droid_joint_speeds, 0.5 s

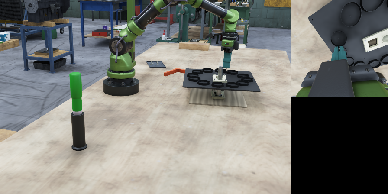R joints 3 41 38 80 -48 80 22, 460 182 121, 0 0 -100, -12 -99 0, 5. Camera 563 -1418 504, -28 90 -33, 95 30 1

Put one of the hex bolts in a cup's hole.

[0.15, 0.04, 0.27, 0.05, -0.20, 0.06, -1.46, 1.00]
